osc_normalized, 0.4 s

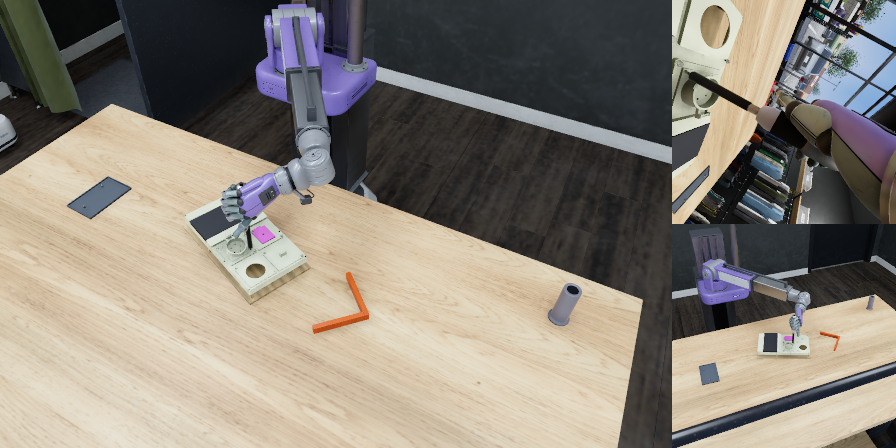R 759 262 194, 15 -95 -28, 98 17 -5, 0, tips 65 95 79, 21 42 85, 5 35 81, -11 33 77, -27 39 74. Base. Camera 1409 915 1021, -62 -34 -71, -49 87 1

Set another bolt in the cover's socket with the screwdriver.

[0.005, 0.003, -0.018, 0.000, 0.000, 0.000, 1.00, 0.000, 0.000, 0.000, 0.000, 0.000, 0.000, 0.000, 0.000, 0.000, 0.000, 0.000, 0.000, 0.000, 0.000, 0.000, 0.000, 0.000, 0.000]
